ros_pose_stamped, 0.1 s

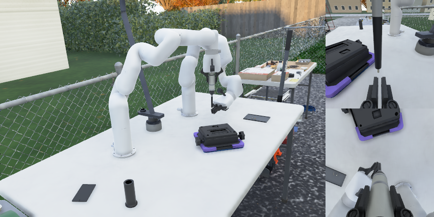R 304 209 302, 0 -1 -100, -87 -49 0, 34. L 308 238 100, -18 -95 -27, -98 18 0, 5. Camera 1039 -1213 677, -59 74 -32, 80 60 -7
right_pose: {position: {x: 0.3037, y: 0.2089, z: 0.3018}, orientation: {x: 0.863, y: -0.506, z: 0.002, w: 0.003}}
right_gripper: {position: 0.0338}
left_pose: {position: {x: 0.3075, y: 0.2382, z: 0.1001}, orientation: {x: 0.509, y: -0.613, z: 0.387, w: 0.465}}
left_gripper: {position: 0.0049}

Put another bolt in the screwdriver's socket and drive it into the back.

right_pose: {position: {x: 0.3100, y: 0.1783, z: 0.3088}, orientation: {x: 0.862, y: -0.506, z: 0.002, w: 0.004}}
right_gripper: {position: 0.0000}
left_pose: {position: {x: 0.3076, y: 0.2380, z: 0.1003}, orientation: {x: 0.509, y: -0.613, z: 0.387, w: 0.465}}
left_gripper: {position: 0.0074}
